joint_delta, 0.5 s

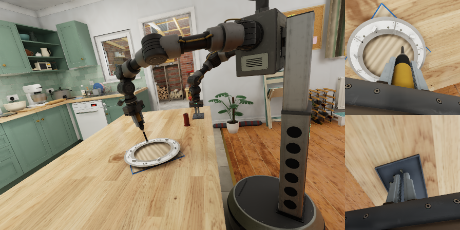R joints 81 -3 -127 65 -55 5 -132, 553 -66 28, 2 -5 -100, 91 42 0, 7. L joints 92 50 -115 59 -70 23 -79, 554 523 166, -3 -17 -99, 1 -99 17, 30. Torso joints 797. Base. Camera -186 1061 440, 65 -71 -28, -76 -63 -15

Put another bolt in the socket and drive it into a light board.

R500501500502500499500501 L519550444433507470389471 B500500500
